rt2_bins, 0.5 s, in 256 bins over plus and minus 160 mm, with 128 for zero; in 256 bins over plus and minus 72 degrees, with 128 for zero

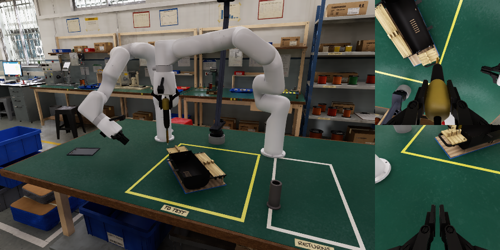R 349 -421 87, -21 70 -68, 96 29 0, 7. L 341 -159 299, 0 0 -100, 29 -96 0, 34. Camera 1280 342 530, -88 -37 -30, -38 92 -2

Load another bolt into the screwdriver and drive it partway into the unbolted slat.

0 145 85 125 105 121 73 229 132 135 122 128 128 132 255
